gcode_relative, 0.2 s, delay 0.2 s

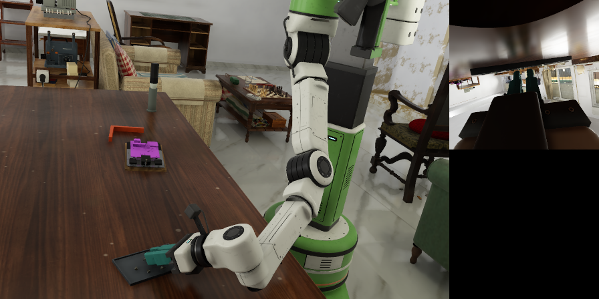R 891 -27 28, 15 -87 -47, 99 17 0, 12. Base. Camera 1533 517 629, -79 -49 -36, -56 82 13

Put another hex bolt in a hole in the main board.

G91 G1 X-0.1 Y0.2 Z-3.0
